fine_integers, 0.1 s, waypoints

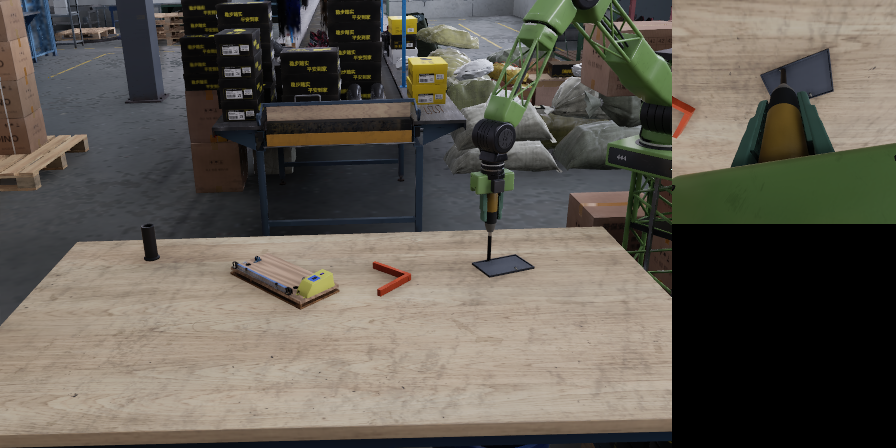R 878 -3 136, 0 2 -100, -94 35 1, 34. Base. Camera 2242 1248 845, -52 -77 -37, -82 57 -3
87847,-345,13553,-17882,25652,308,3371,0,0,0

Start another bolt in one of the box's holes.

87859,-19,13550,-16487,26569,272,2386,-40,10,-7
